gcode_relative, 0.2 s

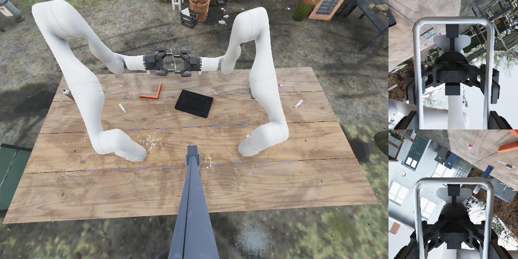R 537 75 228, -2 100 7, -87 2 -49, 78. L 523 98 253, 0 -100 0, 87 -1 50, 77. Camera -104 -3 800, 36 -2 -93, -5 -100 0

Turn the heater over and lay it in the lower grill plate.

T1 G91 G1 X0.0 Y-0.3 Z-0.3 A0.0 B0.0 C0.0 S85.4
T2 G91 G1 X0.0 Y0.0 Z0.0 A0.0 B0.0 C0.0 S69.4
